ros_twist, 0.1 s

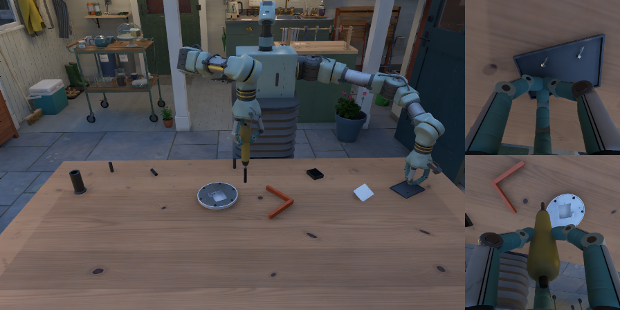R 579 -110 1038, -2 -1 -100, -26 -97 1, 24, tips 0 -19 145, 18 11 145, -17 9 145. L 485 569 780, 0 0 -100, 69 -72 0, 0, tips 0 6 144, 5 -2 143, -5 -2 143. Base. Camera 1535 -151 1545, -86 0 -51, 0 100 -1

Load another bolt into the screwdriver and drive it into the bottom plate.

right_twist: {linear: {x: 0.000, y: 0.000, z: 0.000}, angular: {x: 0.00, y: 0.00, z: 0.00}}
right_gripper: {position: 0.009}
right_thumb: {thumb_x: 0.000, thumb_y: 0.000, thumb_z: 0.000}
right_index: {index_x: 0.000, index_y: 0.000, index_z: 0.000}
right_middle: {middle_x: 0.000, middle_y: 0.000, middle_z: 0.000}
left_twist: {linear: {x: 0.015, y: 0.011, z: 0.000}, angular: {x: 0.00, y: 0.00, z: 0.00}}
left_gripper: {position: 0.031}
left_thumb: {thumb_x: 0.000, thumb_y: 0.000, thumb_z: 0.000}
left_index: {index_x: 0.000, index_y: 0.000, index_z: 0.000}
left_middle: {middle_x: 0.000, middle_y: 0.000, middle_z: 0.000}
cmd_vel: {linear: {x: 0.000, y: 0.000}, angular: {z: 0.00}}
